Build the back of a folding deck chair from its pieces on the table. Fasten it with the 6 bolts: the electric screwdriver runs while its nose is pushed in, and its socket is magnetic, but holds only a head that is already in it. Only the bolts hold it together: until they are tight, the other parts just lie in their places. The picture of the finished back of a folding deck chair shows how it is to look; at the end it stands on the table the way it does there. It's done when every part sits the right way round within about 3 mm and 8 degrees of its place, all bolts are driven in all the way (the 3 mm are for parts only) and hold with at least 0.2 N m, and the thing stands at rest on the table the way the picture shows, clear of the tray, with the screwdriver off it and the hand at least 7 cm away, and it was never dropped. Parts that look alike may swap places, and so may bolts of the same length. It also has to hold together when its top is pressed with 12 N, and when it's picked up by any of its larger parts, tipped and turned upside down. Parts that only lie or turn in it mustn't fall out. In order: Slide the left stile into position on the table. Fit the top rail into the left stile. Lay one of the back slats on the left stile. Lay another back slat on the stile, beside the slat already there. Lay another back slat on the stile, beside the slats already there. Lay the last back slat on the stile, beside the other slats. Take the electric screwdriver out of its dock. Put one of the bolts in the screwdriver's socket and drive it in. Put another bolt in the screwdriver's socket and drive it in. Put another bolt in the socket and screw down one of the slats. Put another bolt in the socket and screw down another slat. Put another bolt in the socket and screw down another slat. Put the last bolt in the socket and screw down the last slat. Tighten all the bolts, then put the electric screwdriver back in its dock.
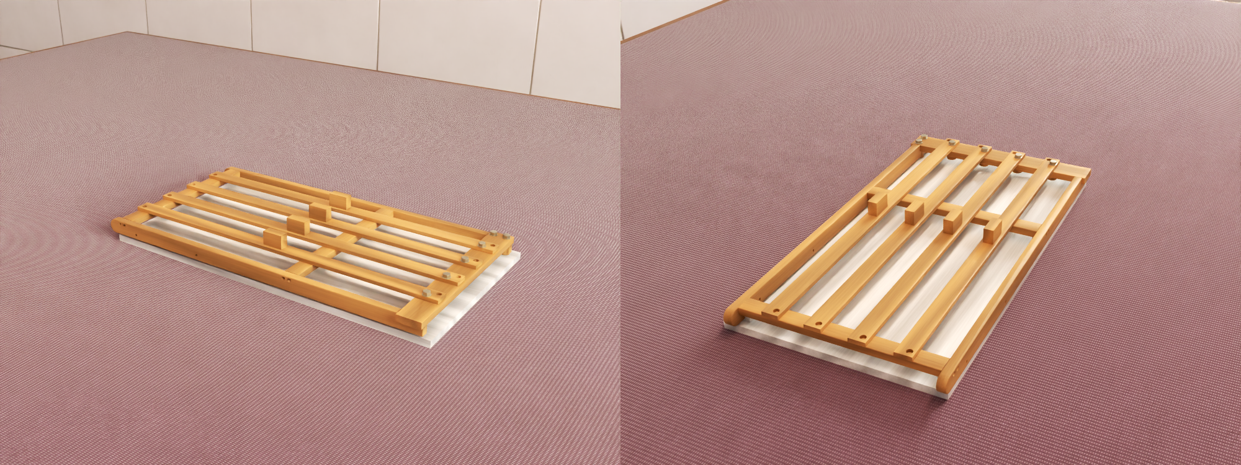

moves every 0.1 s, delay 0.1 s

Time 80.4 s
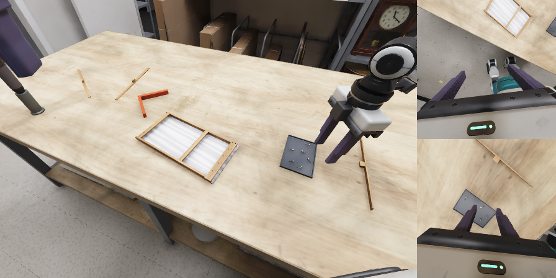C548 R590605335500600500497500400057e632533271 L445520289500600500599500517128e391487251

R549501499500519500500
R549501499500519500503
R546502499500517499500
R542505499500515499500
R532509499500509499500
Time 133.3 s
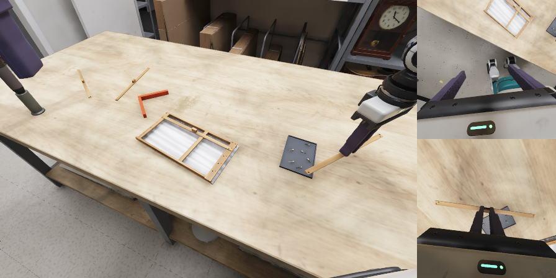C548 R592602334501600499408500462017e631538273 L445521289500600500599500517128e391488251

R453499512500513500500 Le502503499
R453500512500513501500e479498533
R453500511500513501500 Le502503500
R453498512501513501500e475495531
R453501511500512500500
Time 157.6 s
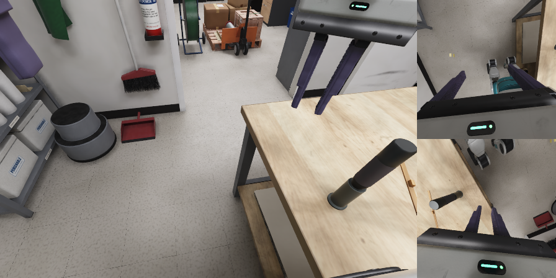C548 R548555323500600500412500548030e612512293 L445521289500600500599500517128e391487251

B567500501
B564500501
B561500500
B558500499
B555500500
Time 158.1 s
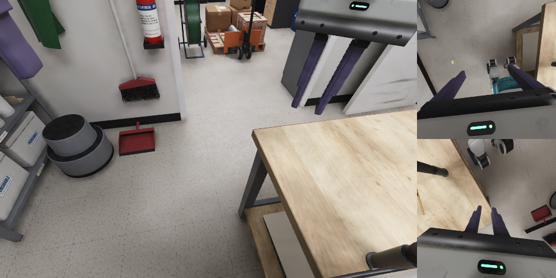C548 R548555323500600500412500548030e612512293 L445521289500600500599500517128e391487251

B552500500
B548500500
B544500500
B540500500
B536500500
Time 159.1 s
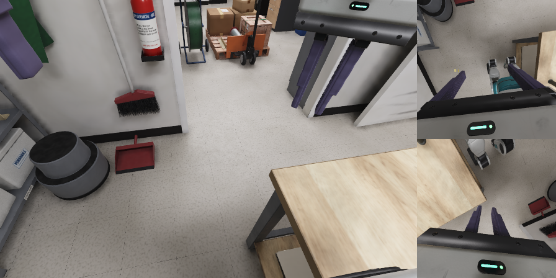C548 R548555323500600500412500548030e612512293 L445521289500600500599500517128e391487251

B508500500
hold
R501500499 L501500500 B500500494
R505500497500501500500 L504500502500502500500 B500500484
R512500495500503500500 L508500506500503500500 B500500473
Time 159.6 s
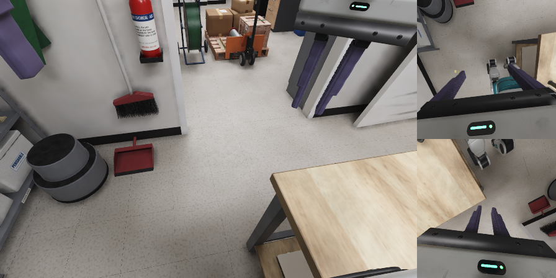C548 R548555322500600500413500549030e613512293 L446521290500600500599500516128e391487252

R516500494500504500500 L512500509500504500500 B500500462
R517500492500505500500 L513500509500505500500 B500500452
R517500492500505500500 L513500509500505500500 B500500443
R516500492500504500500 L511500508500504500500 B500500436
R513500493500503500500 L510500507500504500500 B501501430
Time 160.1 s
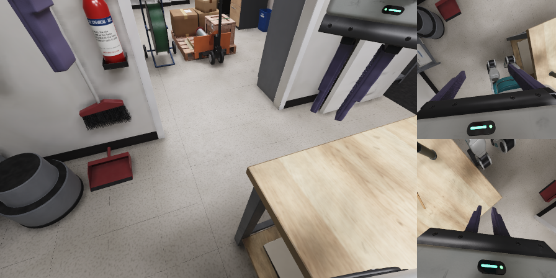C548 R557555318500600500417500556030e619515286 L452521294500600499600500508128e396486257

R510500494499503500500 L509500505500503500500 B500501426
R508500495499503500500 L507500504500502500500 B500500423
R507500496 L505500503 B500499423
R505500498 L504500502501501500500 B500500424
R500500500 L500500500 B500500426
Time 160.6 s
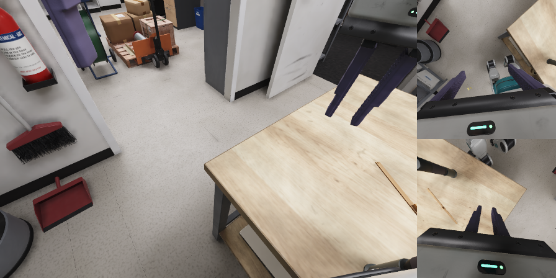C548 R561555316499600500419500559030e622517283 L455521296500600500600500504128e399485259

R497499501 L497500498 B500500431
R495500503500499500500 L495500497500498500500 B500500437
R492500504500498500500 L494500496500497500500 B500500444
R489500505500497499500 L492500495500497500500 B500500453
R487500507500496499500e491492508 L490500494500497500500 B500500463
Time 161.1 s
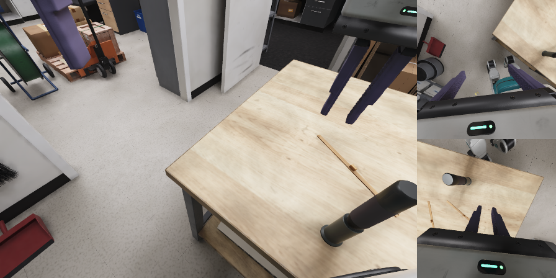C548 R558555318500600500418500557030e620515286 L453521295499600500600501507128e397486257

R485500508500496500500 L488500492500496500500 B500500474
R483499508500496500500 L487500491500495500500 B500500485
R483500508500495500500 L487500491500495500500
R484500507500495500500 L488500492500496500500e491501488
R487500505 L491500493500497500500
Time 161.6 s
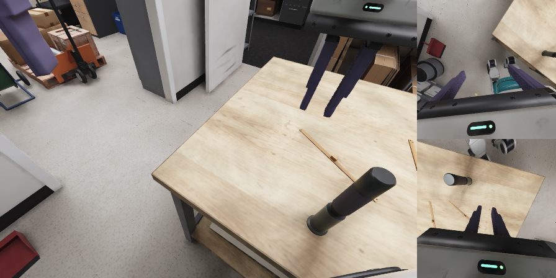C548 R550555322500600499413500549030e613512292 L446521290500600500599500515128e392487252

R493500503501498500500 L496500496
L499500498499499500500
hold
R500500500 L500500500500500500500
hold
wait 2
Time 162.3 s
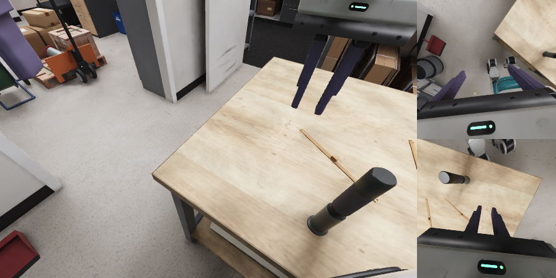C548 R548555323500600500412500548030e612512293 L445521289500600500599500517128e391487251

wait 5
R501500500500500500504
R505503500500502500500
R512506501500505500500
R523510506500510500500
R533514511500514500503
R539518514500516500500
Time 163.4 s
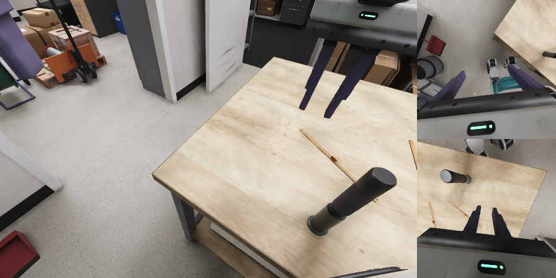C548 R557559325500600500420500560037e618516288 L445521289500600500599500517128e391487251

R541519515500516500503
R541519515500517500500
R541519514500517500500
R541519513500517500500
R542519512500517499505
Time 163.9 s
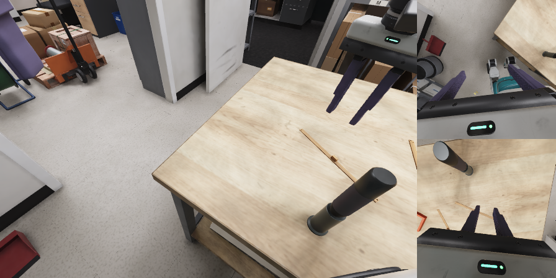C548 R580570333499600500443500582040e627524279 L445521289500600500599500517128e391487251

R542519510500517499500
R542519507501517500503e511507482
R543519505501517500500
R542519504501517499503
R542520502500517499500
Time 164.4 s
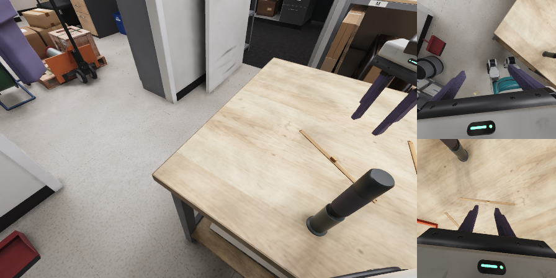C548 R603581336500600500472500596051e632530270 L445522289500600500599500517128e390488251

R542519500500517500503
R543519497500517500500
R542519495501517499503
R541519493500517499500
R541519492500517500500
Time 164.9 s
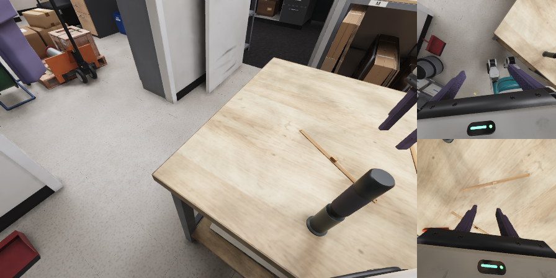C548 R626592334499600500504500600057e636534261 L445522289500600500599500517128e390488251

R542519491500517500500
R542519489501517499505
R542519488501517499500e503507487
R542519487500517500500
R540520488500515500500
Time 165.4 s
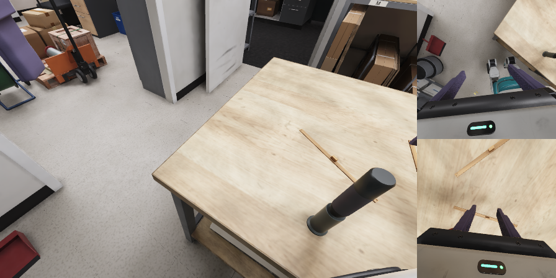C548 R649601328499600500536500593062e638536255 L445521289500600500599500517128e391487251

R536520491500512499500
R526517495500507499500
R516514499500502499505
R508508501
hold
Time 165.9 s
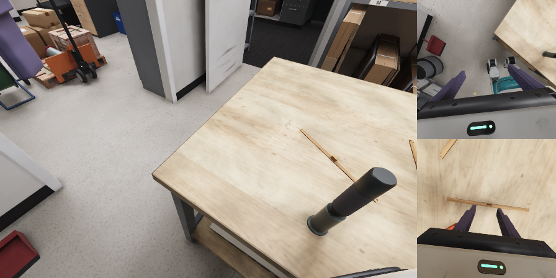C548 R662610325500600500547500588065e637536256 L445521289500600500599500517128e391487251

R500500500
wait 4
R500500500500500500503
hold
hold
hold
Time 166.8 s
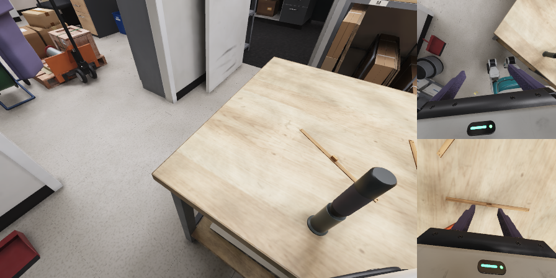C548 R662610325500600500547500588070e637536255 L445521289500600500599500517128e391487251

R500500500500500500494
hold
hold
R500500500500500500504
R500500500500500500514
hold
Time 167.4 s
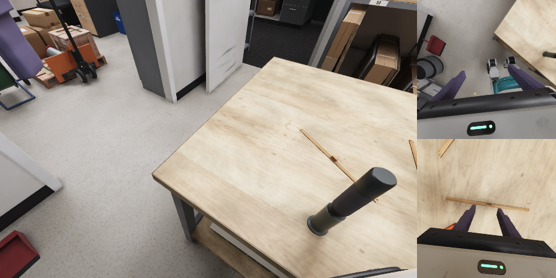C548 R662610325500600500547500588064e637536255 L445521289500600500599500517128e391487251

hold
R500500500500500500486
hold
hold
hold
hold
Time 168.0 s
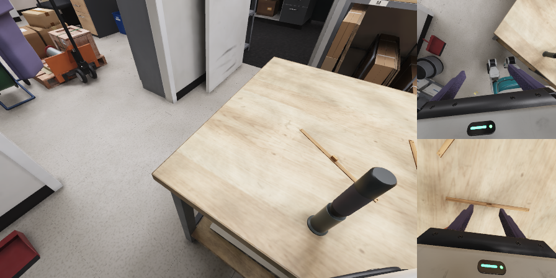C548 R662610325500600500547500588064e637536255 L445521289500600500599500517128e391487251

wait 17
R500500500500500500491
R500503501
R500508502500500500470
R499515504
R499520506500499500475
R499519505
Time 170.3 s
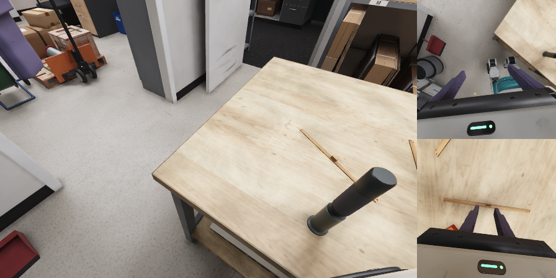C548 R662615327500600500547500588031e637537258 L445521289500600500599500517128e391487251

R500514502501500500500
R500508500
R500504500
R500502501
hold
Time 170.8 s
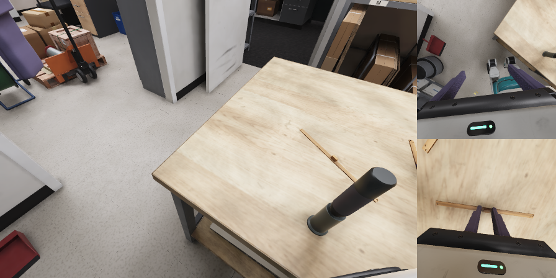C548 R662620327500600501546500589031e636537259 L445521289500600500599500517128e391487251

hold
R500500500500500500469
hold
hold
hold
hold
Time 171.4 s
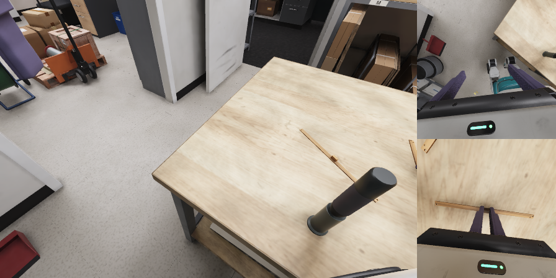C548 R662620328500600501546500589017e636537259 L445521289500600500599500517128e391487251

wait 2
R501496500
R501491500
R500483500
R500477499
R500475500
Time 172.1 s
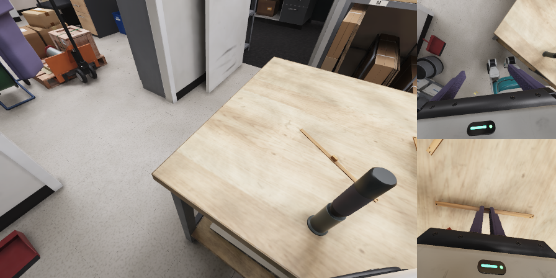C548 R662613328500600501546499589017e637537258 L445521289500600500599500517128e391487251

R500477500
R500483500
R500489500
R500495500
hold
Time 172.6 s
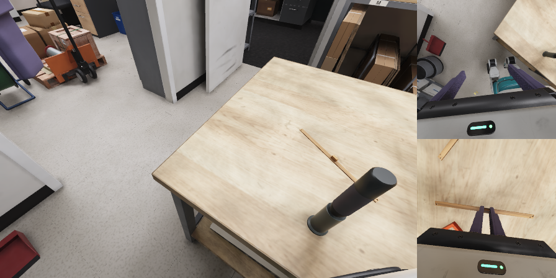C548 R662605328500600501546500589017e637536257 L445521289500600500599500517128e391487251

hold
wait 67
B500500499
R502500497 L501500501 B500500493
R508500489500502500500 L505500504500502500500 B500500480
R515500478500504501500 L510500508500504500500 B500500465
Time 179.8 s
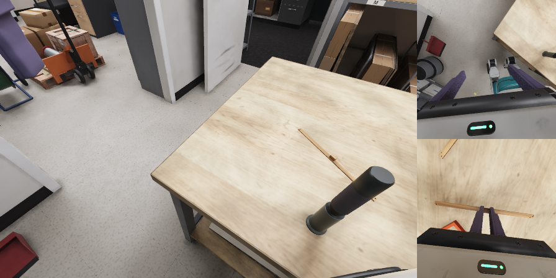C548 R664605325500600500547500588017e638536256 L446521290500600500599500516128e392487252

R520501470500505501500 L515500510500505500500 B500500452
R520501468500506500500 L516500510500506500500 B500500442
R518500471500505500500 L514500509500505500500 B500500434
R514500476500504500500 L511500507500504500500 B500500430
R510500482500503500500 L508500506501503500500 B500500428
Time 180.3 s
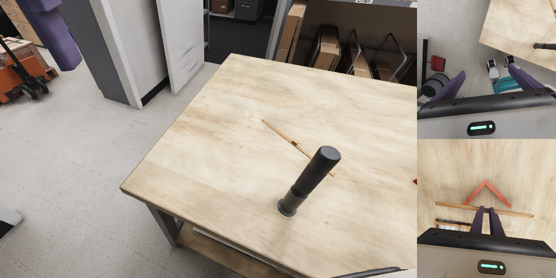C548 R673605310500600501555500583017e639536244 L453521295500600499600500506128e397486258

R505500490e500504493 L504500503501502500500 B500500429
R501499497 B500500434
R496499506499499500500 L497500498500499500500 B500500442
R492499515499498500500 L493500496500497500500e494497494 B500500452
R488500522499497500500 L490500494500496500500 B500500464
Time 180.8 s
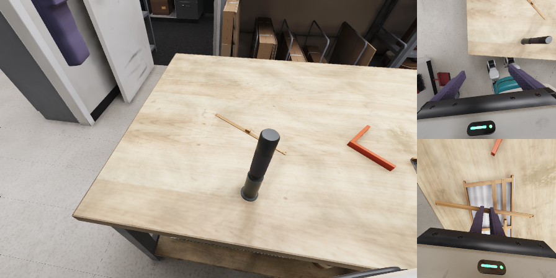C548 R673605311499600500555500583017e639536244 L453520295499600500600501507128e397485257

R483501527500495500500 L487500491500495500500 B500500478
R480501531500494499500 L485501489500495500500
R479499532500495499500 L485500489500495499500
R483499525500496500500 L488500492500495500500
R491500514501497500500 L493500495
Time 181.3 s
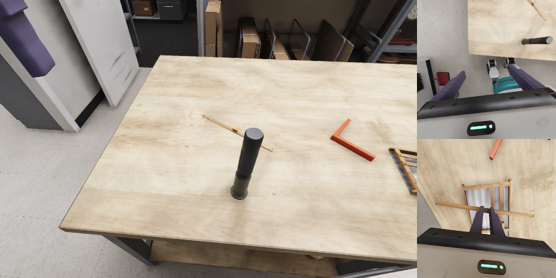C548 R663605326500600500547500588017e637536256 L446521290500600500599500516128e391487252

R498500505
R500500501
L500500500
R499500500
hold
R500500500
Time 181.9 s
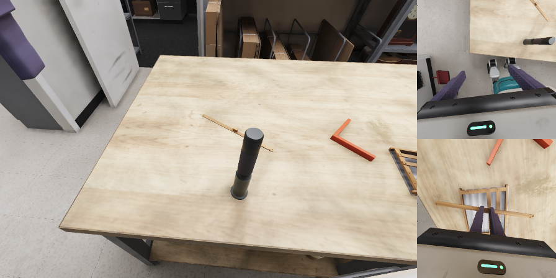C548 R662605327500600501546499589017e637536257 L445521289499600500599501516128e391487251

R500500500
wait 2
R502497499500502500500
R508490495500507500500
R514486492500517500500
R518491490500531500500
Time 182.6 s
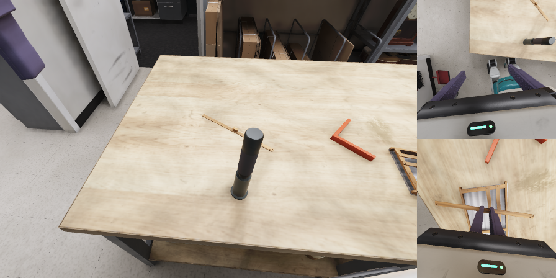C548 R665602325500600501558499582017e637536256 L445521289499600500599501516128e391487251

R520498489499542500500
R521501488499547500500
R520501489500547499500
R519501489500546499500
R518502489500542499500
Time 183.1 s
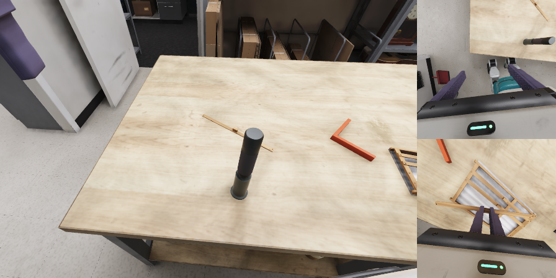C548 R676602319500600500599500511017e637536256 L445521289499600500599501516128e391487251

R516507491499533499500
R513512493499523499500
R509518496500511500500
R506518498501503500500
R504514498
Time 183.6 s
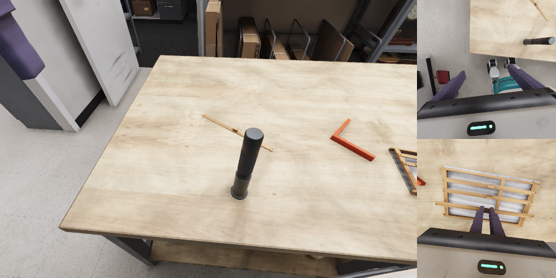C548 R682609316501600500597499474017e637536257 L445521289499600500599501516128e391487251

R502508499
R501503499500500500500
hold
R500500500
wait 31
R500501500
R500503501
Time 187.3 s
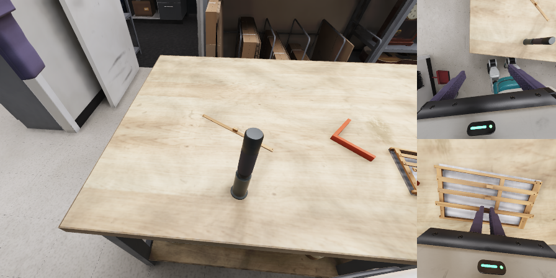C548 R683611316501600500597499474017e637537257 L445521289499600500599501516128e391487251

R500505502
R500507502
R500507502501500501500
R499505502
hold
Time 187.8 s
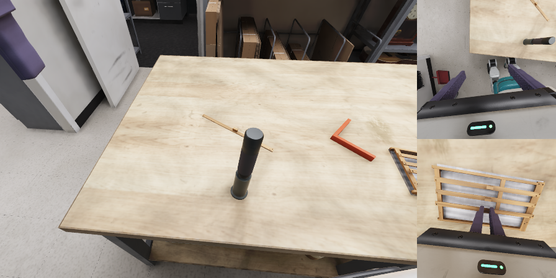C548 R683614316500600500597500474017e636537259 L445521289499600500599501516128e391487251

R500501500
hold
hold
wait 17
R500501500
hold
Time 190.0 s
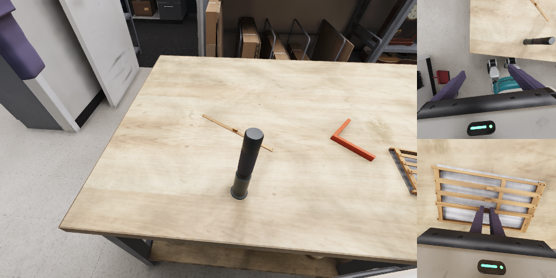C548 R683614316500600501597500474017e636537259 L445521289499600500599501516128e391487251

R499501500
R499501500
R500501500500500500514
R500501500500500500510
R500501500
hold
